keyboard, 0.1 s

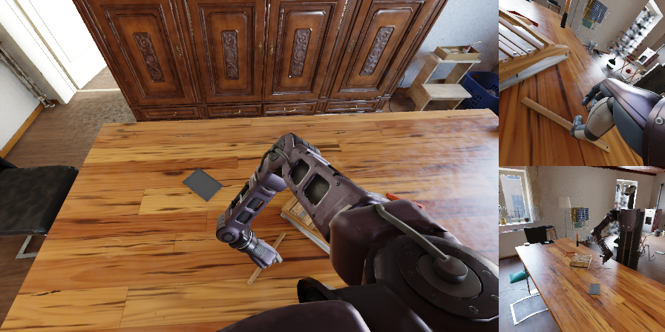R 63 721 193, 20 97 15, 79 -6 -62, 12, tips 14 22 90, 14 57 92, 5 37 62, -8 34 55, -18 33 50. Base. Head -24 53. Camera 781, 0 80 60, 100 0 0

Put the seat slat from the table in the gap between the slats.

> f3
